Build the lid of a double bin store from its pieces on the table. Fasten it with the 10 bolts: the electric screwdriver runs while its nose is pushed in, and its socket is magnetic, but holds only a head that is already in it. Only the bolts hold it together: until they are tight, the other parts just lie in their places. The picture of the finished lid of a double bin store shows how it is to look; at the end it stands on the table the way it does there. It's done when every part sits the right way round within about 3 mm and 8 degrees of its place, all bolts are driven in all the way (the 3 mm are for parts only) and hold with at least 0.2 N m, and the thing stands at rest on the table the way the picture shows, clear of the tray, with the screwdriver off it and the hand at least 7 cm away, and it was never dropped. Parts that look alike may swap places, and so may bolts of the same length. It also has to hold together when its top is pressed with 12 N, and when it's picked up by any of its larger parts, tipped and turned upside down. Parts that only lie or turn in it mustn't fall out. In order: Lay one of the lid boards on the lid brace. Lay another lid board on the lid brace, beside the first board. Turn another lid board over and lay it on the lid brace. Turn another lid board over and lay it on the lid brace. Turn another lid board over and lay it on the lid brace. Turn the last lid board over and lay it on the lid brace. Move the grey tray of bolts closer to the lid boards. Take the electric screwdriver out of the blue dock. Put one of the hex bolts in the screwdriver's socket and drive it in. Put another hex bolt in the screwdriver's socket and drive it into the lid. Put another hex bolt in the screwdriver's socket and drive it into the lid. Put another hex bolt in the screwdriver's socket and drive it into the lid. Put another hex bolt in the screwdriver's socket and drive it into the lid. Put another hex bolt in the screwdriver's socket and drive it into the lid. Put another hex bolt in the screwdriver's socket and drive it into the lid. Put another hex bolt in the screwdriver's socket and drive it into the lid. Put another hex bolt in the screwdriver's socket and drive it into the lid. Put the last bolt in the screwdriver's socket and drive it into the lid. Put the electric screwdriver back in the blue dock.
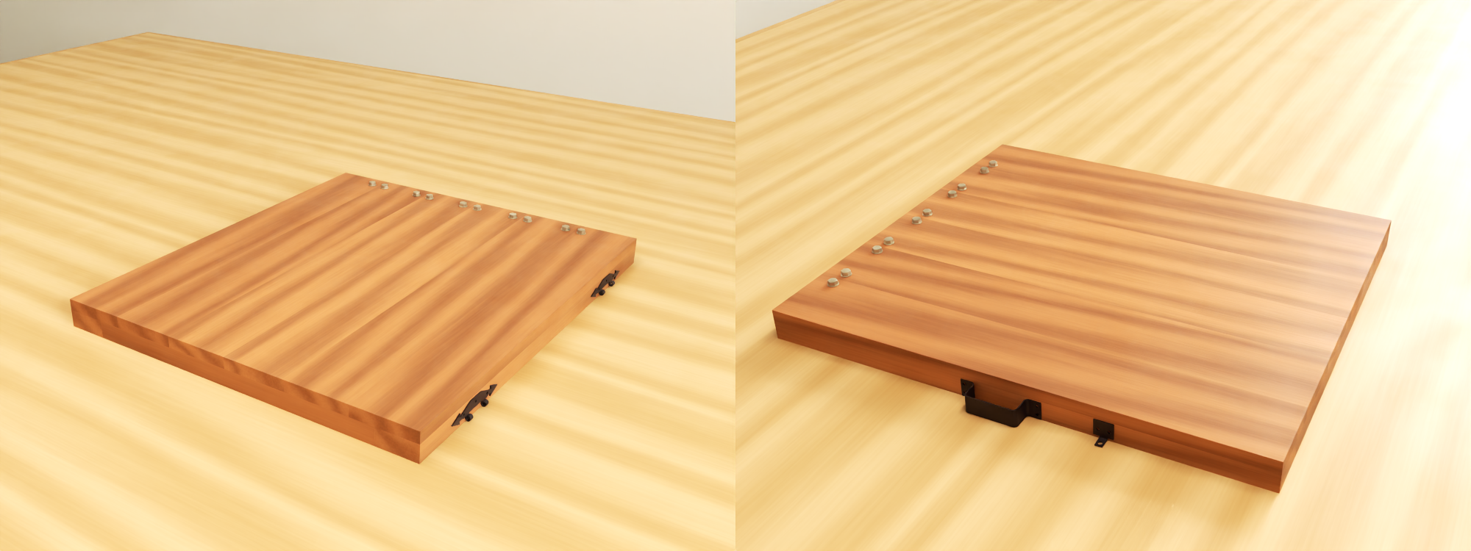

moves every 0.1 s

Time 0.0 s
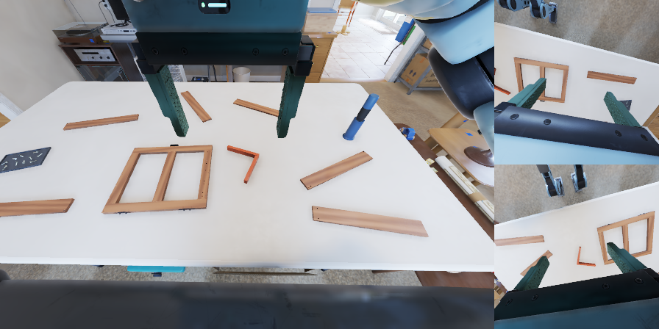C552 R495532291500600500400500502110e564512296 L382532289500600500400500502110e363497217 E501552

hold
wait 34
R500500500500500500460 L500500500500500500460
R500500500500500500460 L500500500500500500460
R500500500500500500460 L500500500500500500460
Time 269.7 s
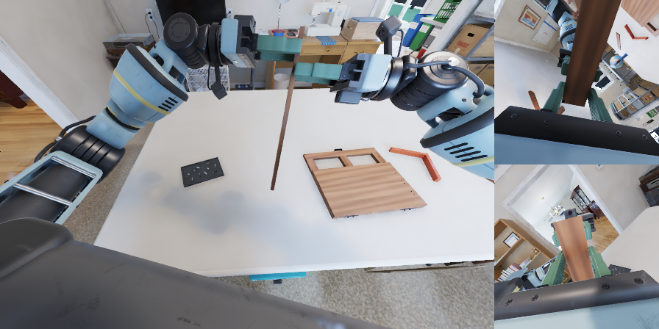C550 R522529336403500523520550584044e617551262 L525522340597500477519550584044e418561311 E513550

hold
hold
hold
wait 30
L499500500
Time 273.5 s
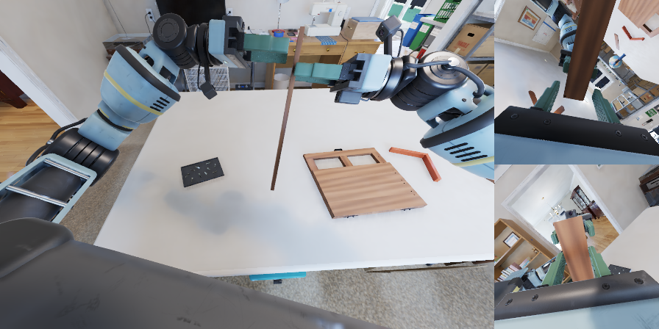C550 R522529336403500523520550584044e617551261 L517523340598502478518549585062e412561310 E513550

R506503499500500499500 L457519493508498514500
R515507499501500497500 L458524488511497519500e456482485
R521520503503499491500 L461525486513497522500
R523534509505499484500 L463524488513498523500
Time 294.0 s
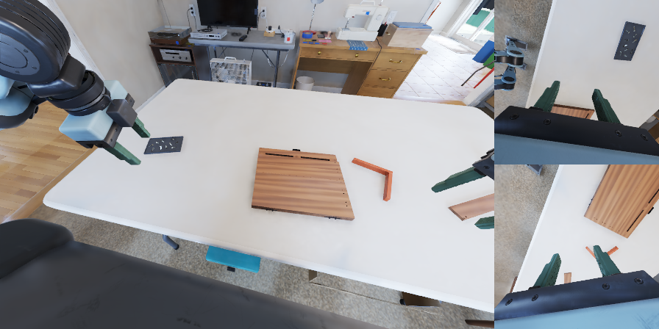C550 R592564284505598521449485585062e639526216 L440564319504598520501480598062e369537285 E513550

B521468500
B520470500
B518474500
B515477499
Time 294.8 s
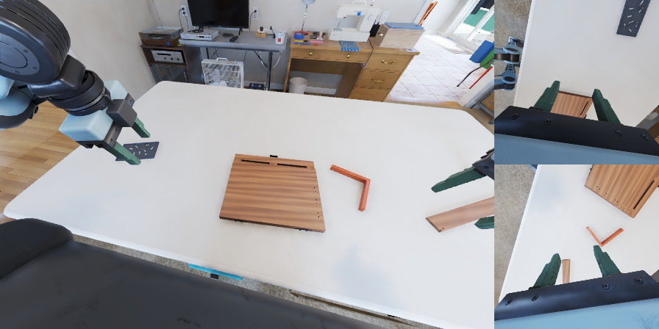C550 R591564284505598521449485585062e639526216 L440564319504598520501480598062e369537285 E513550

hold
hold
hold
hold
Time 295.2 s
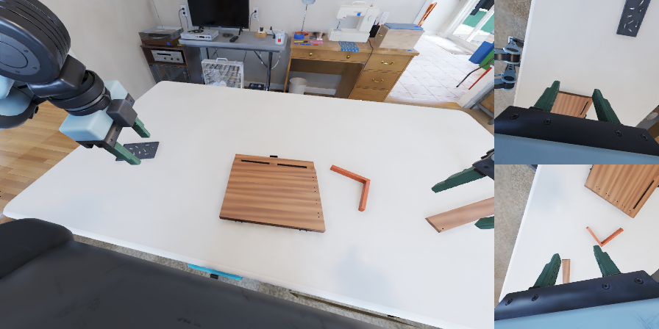C550 R592564284505598521449485585062e639526216 L440564319504598520501480598062e370537285 E513550

hold
hold
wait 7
E493500
E471500
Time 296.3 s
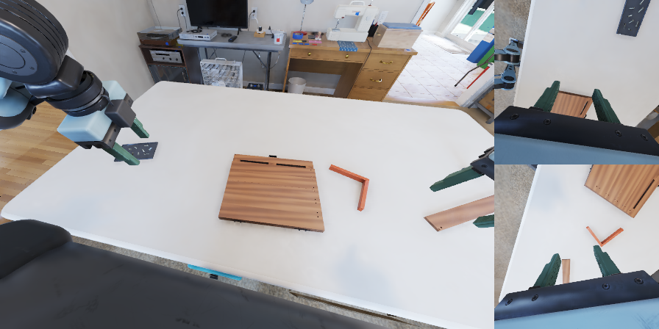C550 R591564285504598521447485584062e640526218 L439564318504598520499480598062e369537283 E512550

E439500
E408500
E392500
E394500
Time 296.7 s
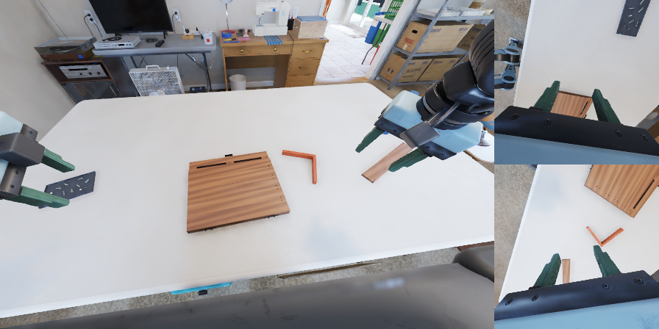C550 R564564315496598521420485558062e635526272 L411564289496598520463480591062e359537230 E490550

E417500
E450500
hold
hold
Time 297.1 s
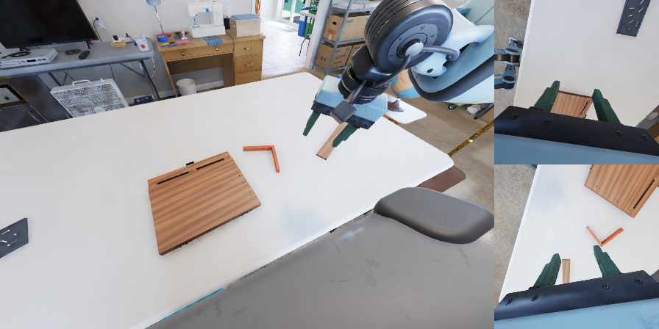C550 R544564328492598519409485538062e622526301 L401564268492598519443480580062e364537198 E477550

hold
hold
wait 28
R503503504
R508508510499501500500
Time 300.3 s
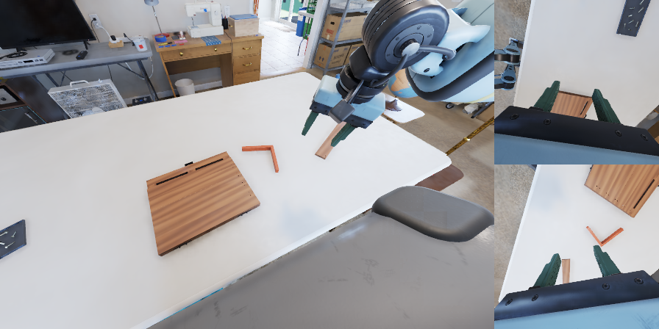C550 R544565329492598520409485538062e622526301 L401564267492598519443480580062e364537198 E477550

R514514517498502500500
R519518523498503500500
R523521528497505499500
R525523530496506499500
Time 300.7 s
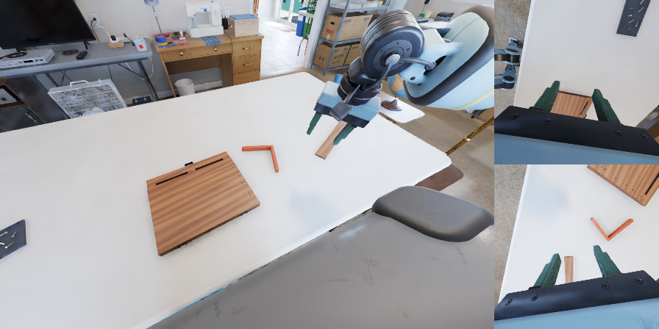C550 R552572338493598516411487543062e625531299 L401564267492598519443480580062e364537198 E477550

R526525530496506499500
R526526531496506499500
R525525531495506498500
R525524530495507498500
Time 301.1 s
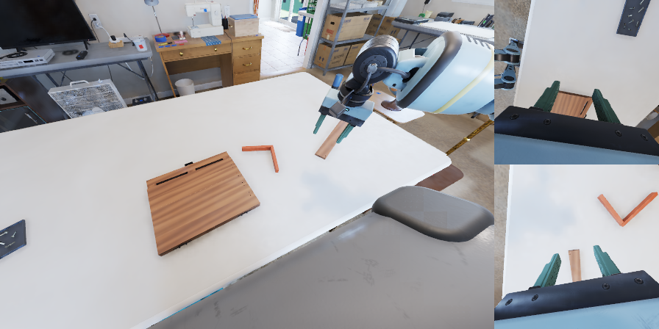C550 R563583352496600509415492552062e626534299 L401564267492598519443480580062e364537198 E477550

R525525530496507498500e494501506
R525526530496506498500
R525525530497505499500
R524526530497505499500
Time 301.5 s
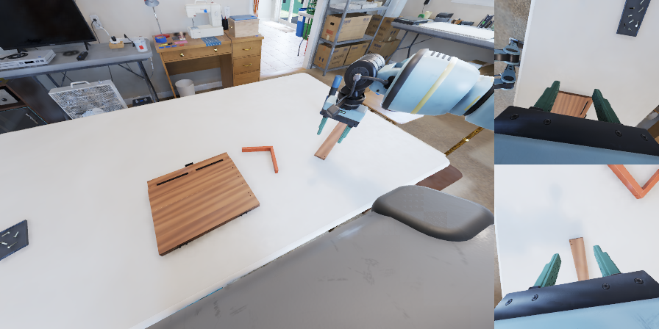C550 R575596365499600502420498560062e622537303 L401565267492598519443480580062e364538198 E477550

R519525525498504499500
R514525518499502499500
R508521510500501499500
R502515504
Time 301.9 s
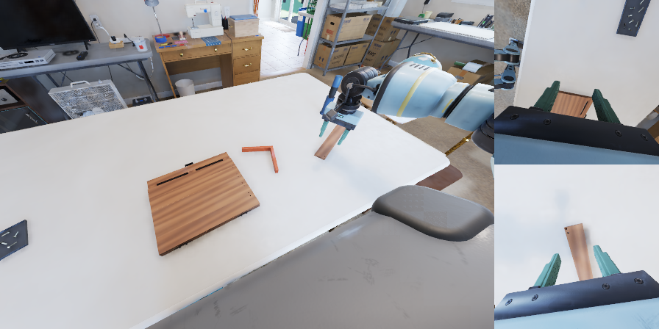C550 R582607373500600499423501563062e618540307 L401565267492598519443480580062e364538198 E477550

R500508501
R500503500
hold
hold
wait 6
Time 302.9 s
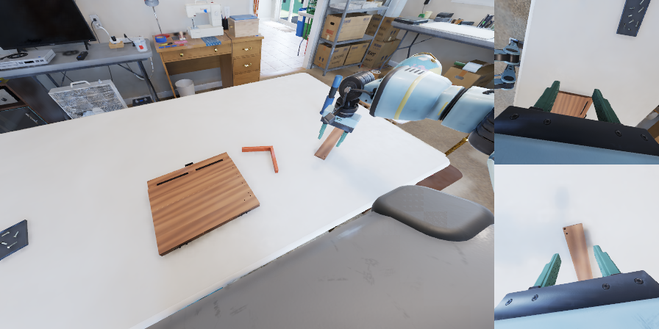C550 R582609374500600500423500563062e618540307 L401565267492598519443480580062e364538198 E477550

hold
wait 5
R501503501500500500496
R503509503
R504515506
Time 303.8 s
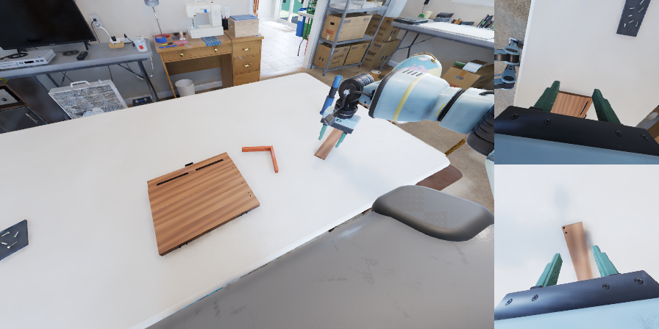C550 R583611375500600500423500564058e617541307 L401565267492598519443480580062e364538198 E477550

R505520508
R506521507
R505519505
R502515504
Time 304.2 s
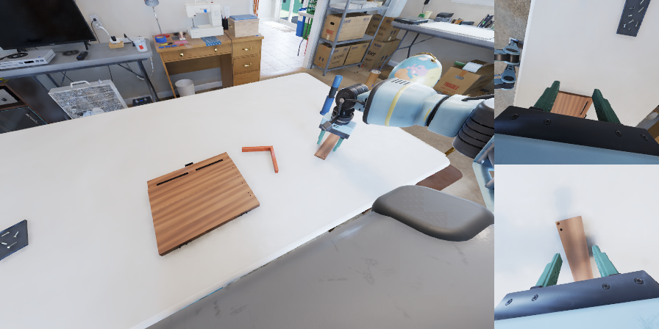C550 R584620378500600500423501563058e615544309 L401565267492598519443480580062e364538198 E477550

R501513502
R501509501
R501505500
hold
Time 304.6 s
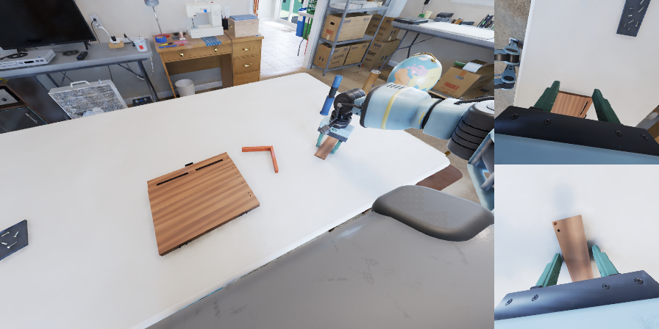C550 R585623378500600500423500563058e614546310 L401565267492598519443480580062e364538198 E477550

hold
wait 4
R500500500500500500460
R500500500500500500460
R500500500500500500460
